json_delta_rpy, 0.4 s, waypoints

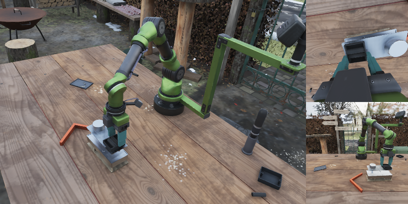R 426 175 126, 0 1 -100, 6 -100 -1, 57. Camera 760 763 756, -53 -63 -56, -79 60 7

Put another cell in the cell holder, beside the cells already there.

{"arm": {"position": {"x": 0.6, "y": 0.5, "z": 15.1}}}
